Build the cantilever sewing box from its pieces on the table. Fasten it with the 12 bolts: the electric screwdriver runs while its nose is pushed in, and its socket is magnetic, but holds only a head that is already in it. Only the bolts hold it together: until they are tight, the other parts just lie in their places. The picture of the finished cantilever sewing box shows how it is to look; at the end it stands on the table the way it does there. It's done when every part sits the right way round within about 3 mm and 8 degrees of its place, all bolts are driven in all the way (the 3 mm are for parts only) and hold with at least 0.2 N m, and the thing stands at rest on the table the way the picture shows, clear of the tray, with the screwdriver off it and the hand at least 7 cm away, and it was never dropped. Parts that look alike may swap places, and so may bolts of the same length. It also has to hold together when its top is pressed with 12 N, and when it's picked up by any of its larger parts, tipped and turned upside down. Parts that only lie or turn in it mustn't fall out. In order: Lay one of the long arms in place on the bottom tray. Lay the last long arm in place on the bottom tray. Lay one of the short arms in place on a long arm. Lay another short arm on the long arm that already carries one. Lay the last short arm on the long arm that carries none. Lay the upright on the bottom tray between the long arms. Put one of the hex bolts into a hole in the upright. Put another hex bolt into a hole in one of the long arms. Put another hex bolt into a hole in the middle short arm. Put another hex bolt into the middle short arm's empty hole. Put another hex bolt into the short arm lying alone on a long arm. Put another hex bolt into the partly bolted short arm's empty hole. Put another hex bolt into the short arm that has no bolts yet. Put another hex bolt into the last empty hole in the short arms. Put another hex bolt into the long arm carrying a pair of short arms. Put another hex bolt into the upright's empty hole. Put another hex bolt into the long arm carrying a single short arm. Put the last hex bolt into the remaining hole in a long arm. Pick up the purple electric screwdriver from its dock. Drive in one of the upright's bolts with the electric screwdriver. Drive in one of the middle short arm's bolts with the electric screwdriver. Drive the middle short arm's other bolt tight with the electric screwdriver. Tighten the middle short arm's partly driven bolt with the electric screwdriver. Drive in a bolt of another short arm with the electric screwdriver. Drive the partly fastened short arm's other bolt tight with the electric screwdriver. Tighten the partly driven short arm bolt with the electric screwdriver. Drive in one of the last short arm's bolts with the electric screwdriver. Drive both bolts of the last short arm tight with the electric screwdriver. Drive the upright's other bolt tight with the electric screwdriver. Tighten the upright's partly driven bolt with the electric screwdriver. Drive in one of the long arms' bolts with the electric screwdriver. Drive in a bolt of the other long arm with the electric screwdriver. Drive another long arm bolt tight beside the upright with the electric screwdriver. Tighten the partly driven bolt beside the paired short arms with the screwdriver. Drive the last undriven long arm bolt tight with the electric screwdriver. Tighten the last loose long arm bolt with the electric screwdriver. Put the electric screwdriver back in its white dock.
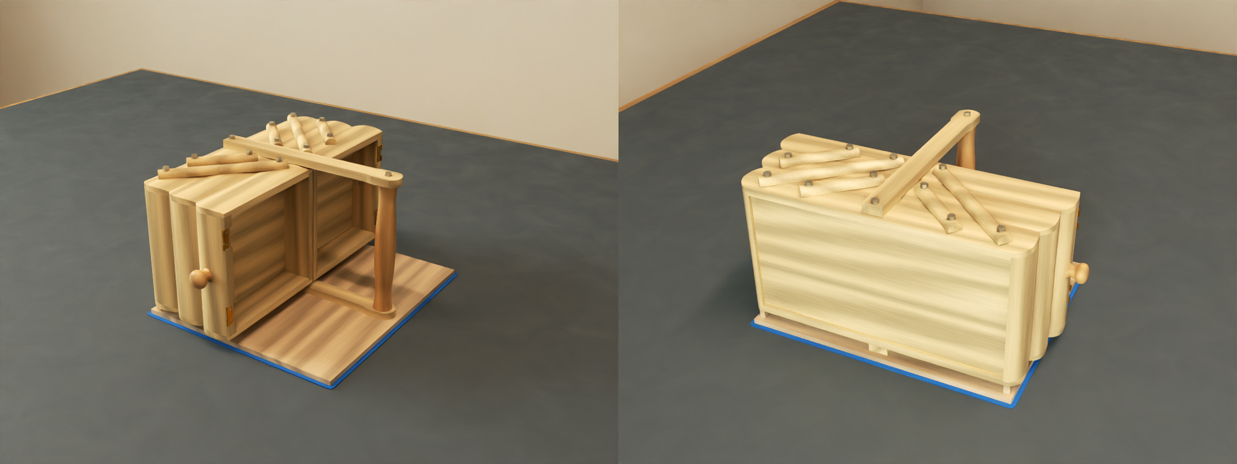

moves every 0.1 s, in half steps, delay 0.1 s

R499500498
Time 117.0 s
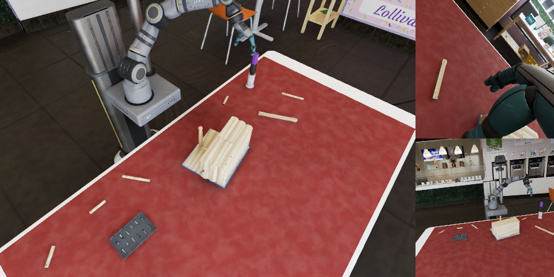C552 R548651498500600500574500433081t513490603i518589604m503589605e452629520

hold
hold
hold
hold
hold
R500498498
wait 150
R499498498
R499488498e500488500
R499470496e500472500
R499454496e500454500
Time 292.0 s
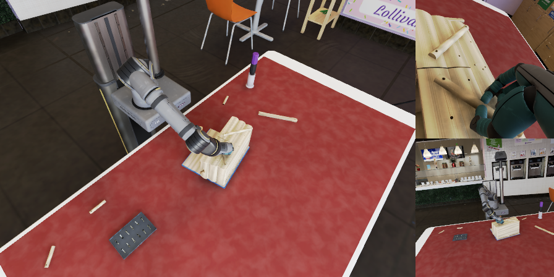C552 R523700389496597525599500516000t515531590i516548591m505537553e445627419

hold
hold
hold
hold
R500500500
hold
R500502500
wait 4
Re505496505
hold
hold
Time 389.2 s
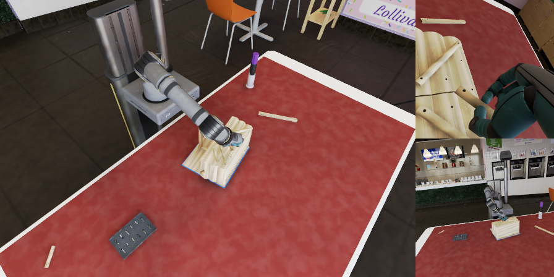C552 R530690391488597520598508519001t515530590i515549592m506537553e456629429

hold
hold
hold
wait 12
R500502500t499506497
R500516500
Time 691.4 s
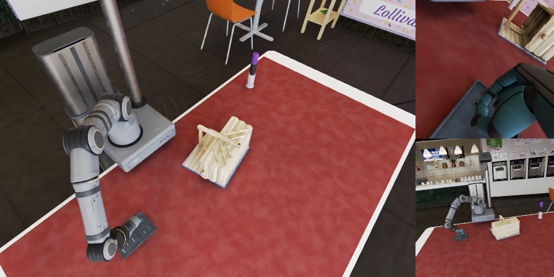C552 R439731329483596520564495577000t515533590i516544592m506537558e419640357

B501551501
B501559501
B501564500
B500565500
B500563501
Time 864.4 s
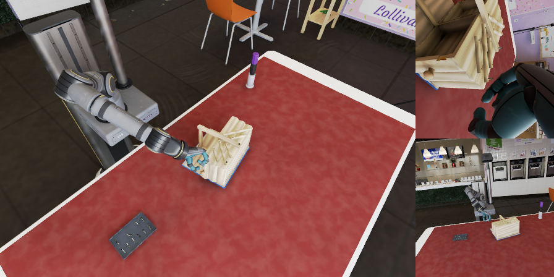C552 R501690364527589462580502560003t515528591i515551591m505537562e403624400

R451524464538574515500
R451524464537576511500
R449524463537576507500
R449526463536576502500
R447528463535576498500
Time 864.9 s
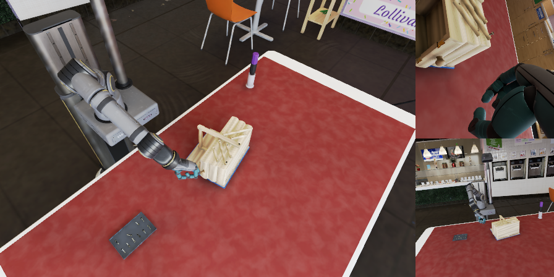C552 R489696357499599484600502507003t515528591i515551591m505537562e407620404

R447528463532578493500
R450528461529578490500
R449530463526578488500
R449530465522580485500
R446532467518580484500
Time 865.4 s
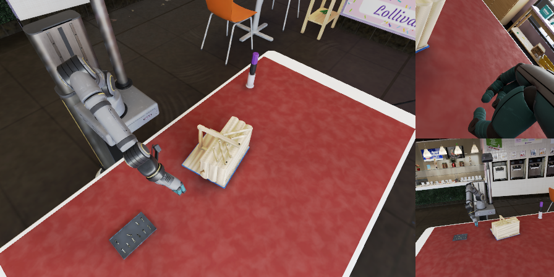C552 R478702349503599510586503449003t515528591i515551591m505537562e406618406

R444532466514582485500
R446534467509582488500
R448536469506584491500
R449536473501584496500
R449536473500584500500
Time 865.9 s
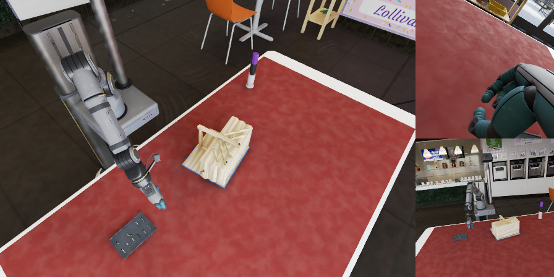C552 R466710342522597513538503408003t515528591i515551591m505537562e410616410

R451534474500584502500
R453534472498584501500
R455534473497584503500
R459534472497584503500
R463534473497584503500
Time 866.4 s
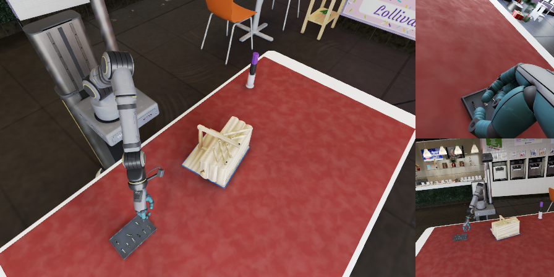C552 R455719335526596497473505404003t515528591i515551591m505537562e436623422

R467534476497582503500
R474536481497574503500
R479534485500564502500
R484534488500548502500
R488532491500532502500
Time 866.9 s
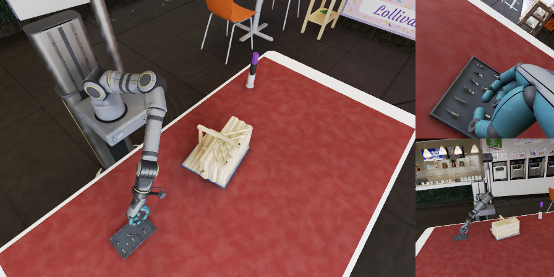C552 R447726330518597482423503436003t515528591i515551591m505537562e456650429

R493524494
R497514497500506500500
hold
hold
hold
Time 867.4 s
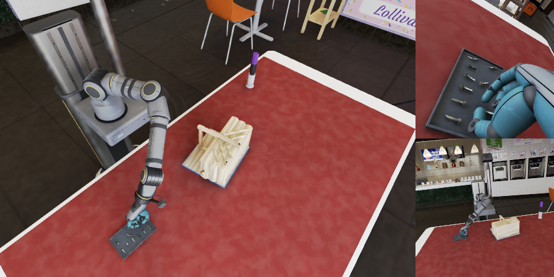C552 R446731328515597479414502448003t515528591i515551591m505537562e456658427

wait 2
Re495484495
Re485460484
Re475444474
Re470440470
R500498500e469446468
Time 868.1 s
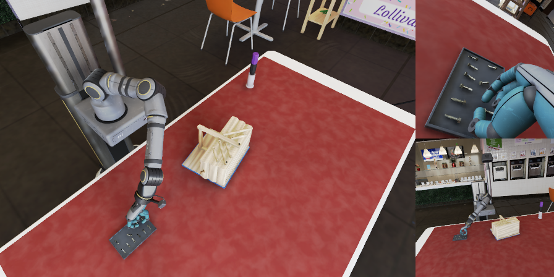C552 R445731328515597479414502448003t515528591i515551591m505537562e454652424

Re465450467
Re463456467
Re459460466
Re457464465
Re455468463
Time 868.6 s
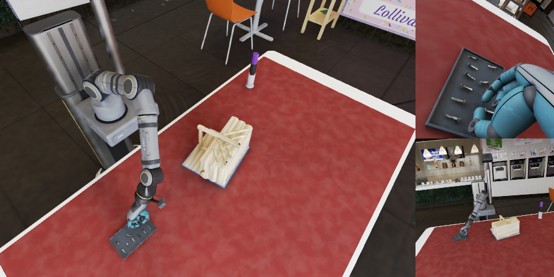C552 R446731329515597479414502448003t515528591i515551591m505537562e446641417

Re452470462
Re450474459
Re446480460
Re445486462
hold
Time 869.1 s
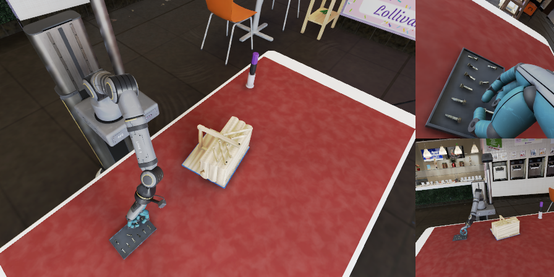C552 R446731328515597479414502448003t515528591i515551591m505537562e436635408

hold
hold
hold
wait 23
R503500495
R511504480
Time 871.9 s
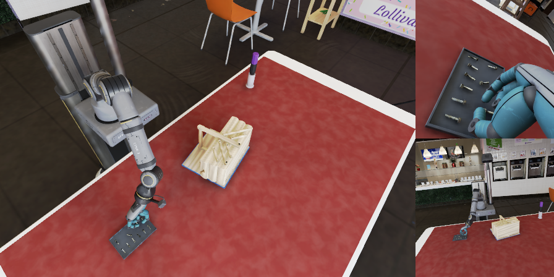C552 R446731328515597479414502448003t515528591i515551591m505537562e431634406

R518512469500500498500
R518522469
R511526478
R507518489
hold
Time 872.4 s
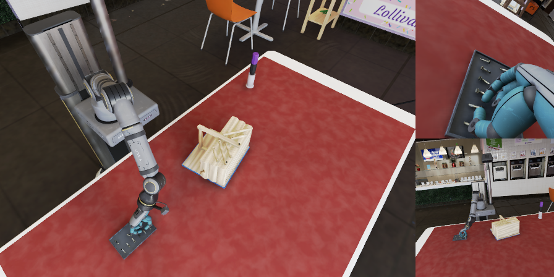C552 R449734323516597479414503448003t515528591i515551591m505537562e432640402

hold
hold
hold
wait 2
R500502500
R500504500
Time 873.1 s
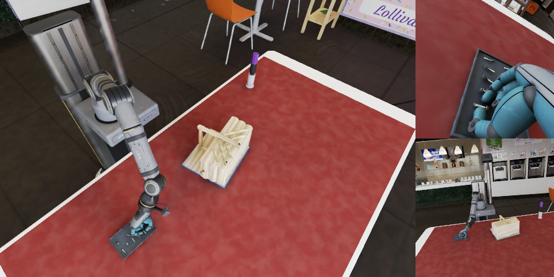C552 R449735323516597479415503448003t515528591i515551591m505537562e432641402

R500506500
R500508500
hold
R500510500i500500501
R500508500
Rt500503500i500499501
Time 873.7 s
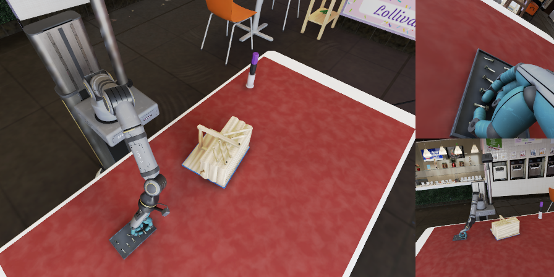C552 R449736323516596479415502448003t515528591i515551591m505537562e433642402

R502506500t500502499i500499500
Rt500504498i500497499m500500498
Rt500504498m500500497
Rt500503499
Ri500499500m500500497
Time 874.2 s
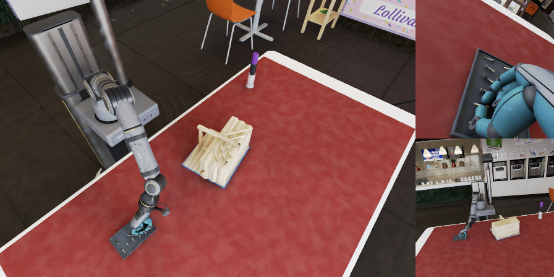C552 R449736323516596479415502448000t515531589i516548590m505537560e433642402

Rm500500497
Rt500501500i500499500
Ri500499500m500500497
Rt500501500i500499500
R500504500t500501500i500499500m500501498
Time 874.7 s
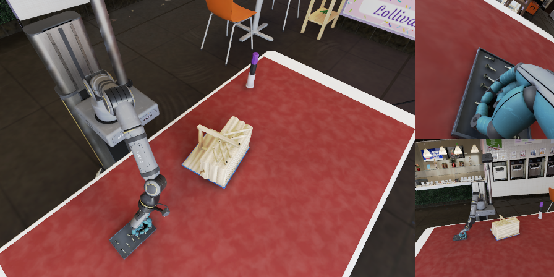C552 R449736323516596479415503448000t515533589i516546590m505537556e432642402

R500506500
Rt500501500
R500508500
hold
hold
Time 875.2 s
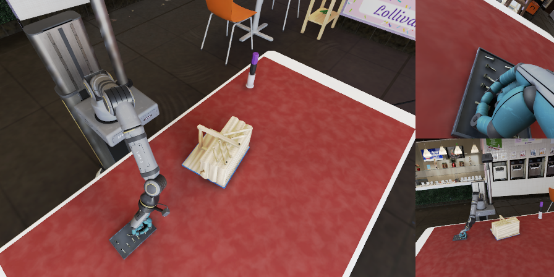C552 R449736323516596479415503448000t515534589i516546589m505538554e432642402

hold
R500506500
hold
hold
hold
R500504500
hold
hold
R500506500
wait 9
Re574528552
hold
hold
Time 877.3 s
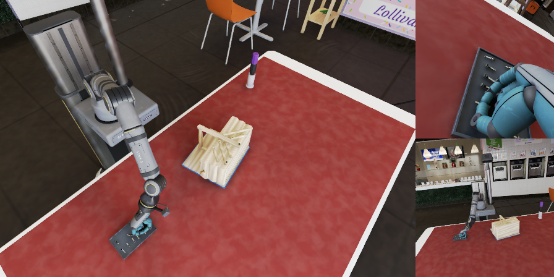C552 R449736323516597480414503448000t516534588i516545589m505538554e435643403

R503506495496498499500
Ri500499501
hold
hold
Rt500501500
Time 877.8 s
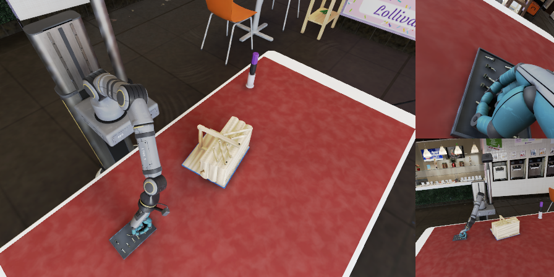C552 R449736323516596479415503448000t515534589i516545590m505538554e442645409

R500506500
hold
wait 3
R500504498
hold
hold
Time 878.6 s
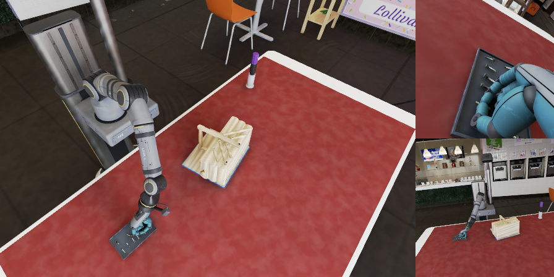C552 R449736323516596479415503448000t515534589i516545590m505538554e442645409

hold
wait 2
Re516514512
hold
R500494500m500500501
R500484500t501501501
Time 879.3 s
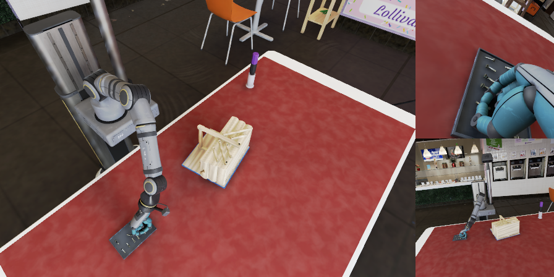C552 R449736323516596479415503448000t515534589i516545590m505538554e443646410

R500474500m500499502
R500470500
R498478500t500501500
R498488500m500500501
hold
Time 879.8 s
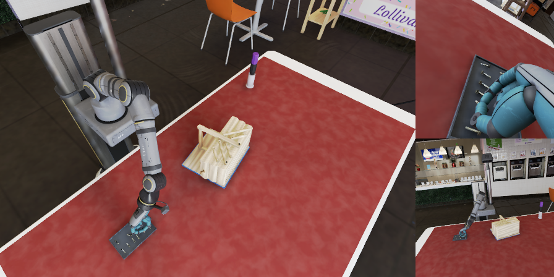C552 R449731323516596479415503448000t516534590i516546591m505536556e443643411

Rm500500501
Rm500500501
hold
hold
hold
hold
hold
hold
Rm500500501
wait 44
R500496500
R500480500
R500460500502500500500
R501432506505496503500
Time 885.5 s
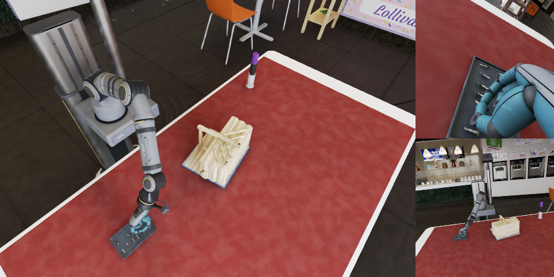C552 R449730323516596479415503448000t516534590i516546591m505536558e443642412

R502412511509490506500
R506402520514482510500
R507404524518478512500
R509408531521476517500
R512414538520474519500
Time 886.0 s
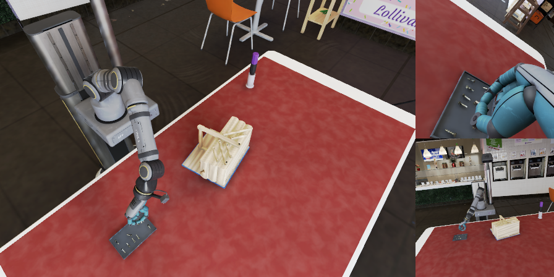C552 R450712326512598487420503440000t516534590i516546591m505536558e438630416

R514420544522470522500
R515428551523466524500
R516438553525466526500
R516448555522466528500
R515460549519470525500
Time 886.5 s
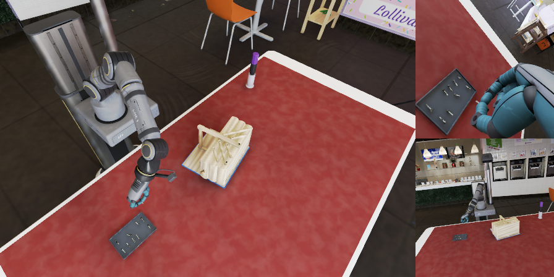C552 R452694337496600505436501423000t516534590i516546591m505536558e434621422

R512472538514476520500
R507486522509486512500
hold
R500498502
hold
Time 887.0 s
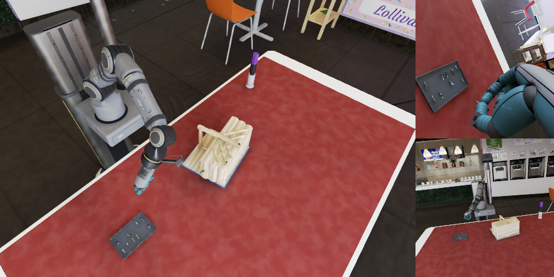C552 R454688345481597513449502414000t516534590i516546591m505536558e433618425

hold
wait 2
B503504500
B508512500
B516523500
B523532500
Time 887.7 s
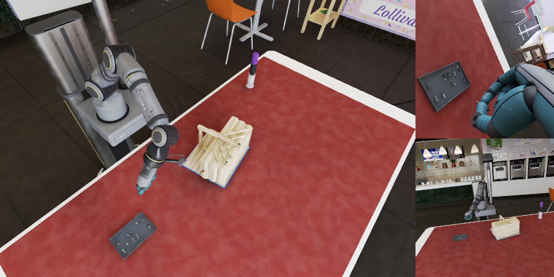C552 R457688346481597513449502414000t516534590i516546591m505536558e435618426

B529541500
B533547501
B536552501
B538555500
B539555500
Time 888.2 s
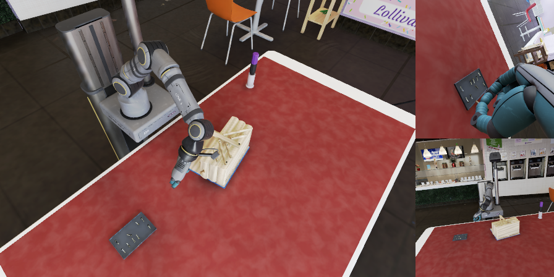C552 R486688352481597513449502414000t516534590i516546591m505536558e461618432

B537553500
R499500498 B534549500
B530543500
B525536501
B519526501
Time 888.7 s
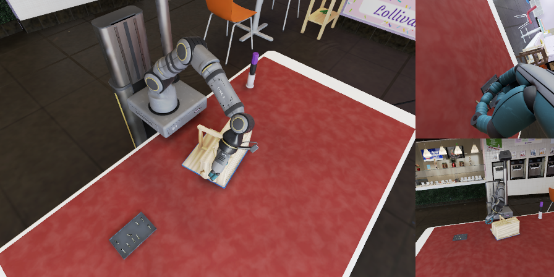C552 R516688359481597513449502414000t516534590i516546591m505536558e492618439

B511516500
hold
hold
hold
hold
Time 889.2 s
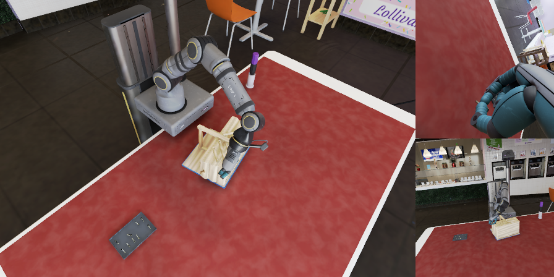C552 R523688361481597513449502414000t516534590i516546591m505536558e501618441

hold
hold
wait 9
R502494511503494505500
R506488526507486514500
R511482542509476521500
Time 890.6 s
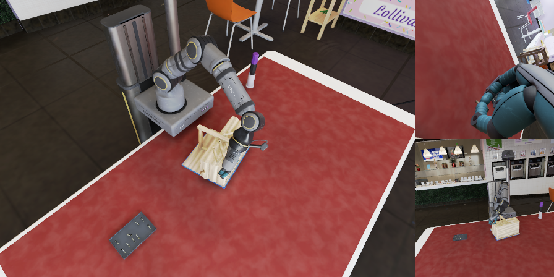C552 R523688361480597513450502414000t516534590i516546591m505536558e501618441

R515482551512472528500
R516486555512468529500
R516492555511468531500
R516500555509468533500
R516506553507468532500
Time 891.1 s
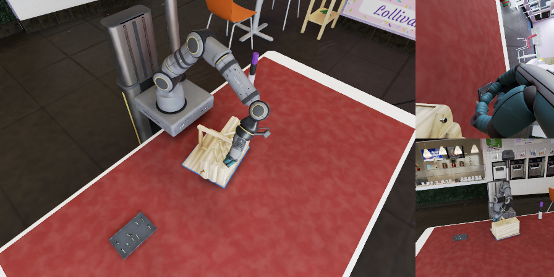C552 R525685372458590514469501405000t516534590i516546591m505536558e501616447

R515516551505468532500
R514526546503470531500t499500499
R512532536502476525500
R507532522502484517500t499500500
R502524511
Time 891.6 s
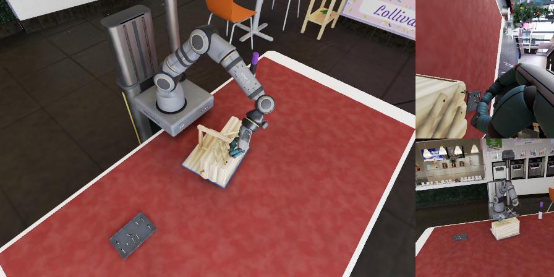C552 R528688383435576504493499400000t515534589i516545590m505536558e504616453

hold
hold
hold
hold
hold
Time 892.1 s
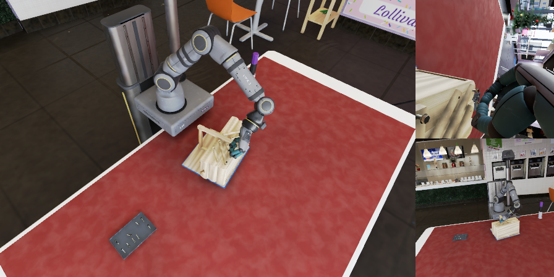C552 R528691385433574503496500400000t515534590i516545590m505536558e505617453

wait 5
R500500498
R502500499500500510500
R504502499501500521500
R506504499501500529500
R506504499503500531500
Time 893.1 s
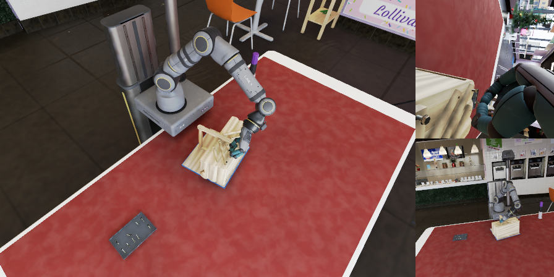C552 R528691385429570503496500400000t515534590i516545590m505536558e507619453

R506504499502500533500
R504506499502500533500
R504506499500500535500
R504506499500500533500
R504504499501500529500
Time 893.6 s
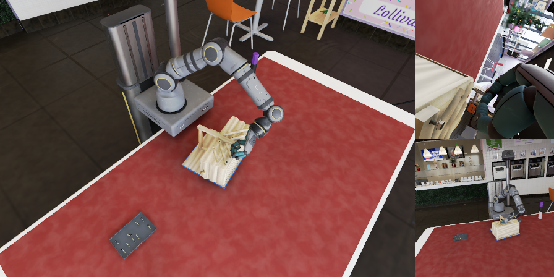C552 R529692385413550504496500400000t515534590i516545590m505536558e515628451

R502504499502500525500
hold
hold
hold
hold
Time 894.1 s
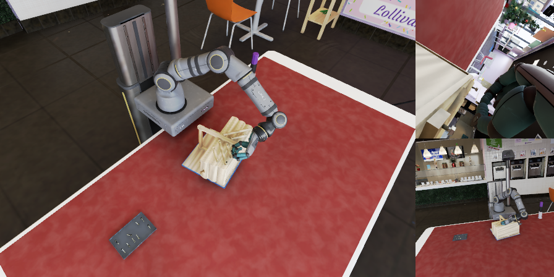C552 R530692385406535504496500400000t515534590i516545590m505536558e519635450

hold
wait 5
R498506500
R496514499
R496518499500498502500
R496518499
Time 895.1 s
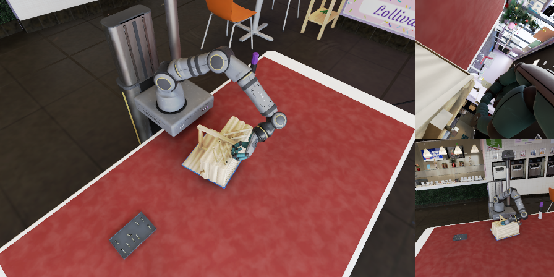C552 R530693385406535504496500400000t515534590i516545590m505536558e519635450

R498512500
hold
hold
R499500498
hold
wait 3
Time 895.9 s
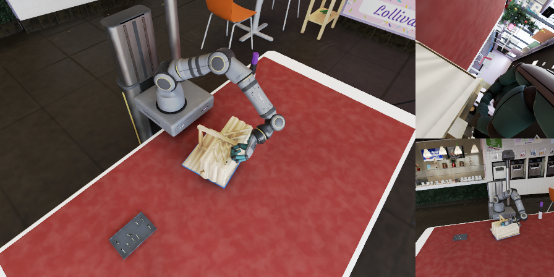C552 R529696385406534503496500400000t515534590i516545590m505536558e520636450

hold
hold
R500500500
R500502500
hold
R498502500
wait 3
